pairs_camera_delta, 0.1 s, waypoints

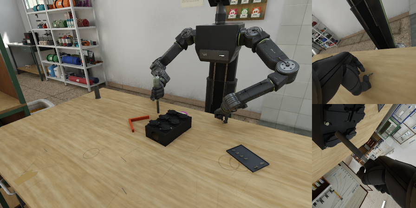R -33 -36 939, -77 39 -51, 64 43 -63, 0, tips 30 53 86, 17 29 61, 5 26 63, -7 22 60, -18 23 59. L 391 104 1077, 12 89 44, 20 41 -89, 4, tips 15 -27 90, 15 -51 91, 5 -37 63, -8 -34 55, -18 -33 50. Base. Camera 577, -5 -91 -42

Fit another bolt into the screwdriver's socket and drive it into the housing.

R: position x=+0 y=-1 z=+0 rotation rx=+0.4 ry=+0.2 rz=-0.3 thumb thumb_x=-2 thumb_y=+3 thumb_z=-1 index index_x=-1 index_y=+7 index_z=-18 middle middle_x=+0 middle_y=+12 middle_z=-17 ring ring_x=-2 ring_y=+15 ring_z=-14 little little_x=-1 little_y=+11 little_z=-22 | L: position x=+7 y=+6 z=+3 rotation rx=+0.0 ry=-0.5 rz=-0.2 grip=-1 thumb thumb_x=+0 thumb_y=+0 thumb_z=+0 index index_x=+0 index_y=+0 index_z=+0 middle middle_x=+0 middle_y=+0 middle_z=+0 ring ring_x=+0 ring_y=+0 ring_z=+0 little little_x=+0 little_y=+0 little_z=+0 | base forward=+0 left=+0 turn_left=+0.0
